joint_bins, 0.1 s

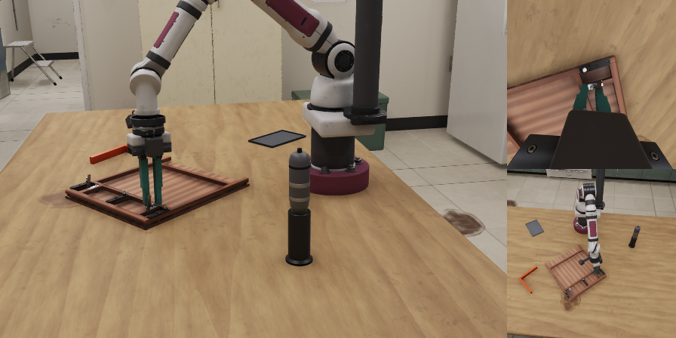R joints -13 44 100 -3 40 -113, 413 118 797, 2 8 -100, 94 33 5, 13. Camera 360 1285 1254, -13 -94 -33, -99 14 -2

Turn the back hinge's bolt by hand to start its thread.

128 128 128 128 128 128 32
